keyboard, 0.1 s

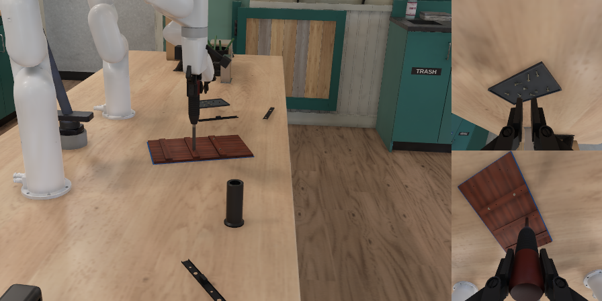R -85 371 1448, -1 100 2, -23 1 -97, 34. L -80 502 1965, 12 91 40, -98 3 22, 11. Camera 593, 1 37 93, 100 -2 0

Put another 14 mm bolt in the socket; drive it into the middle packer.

R> x34
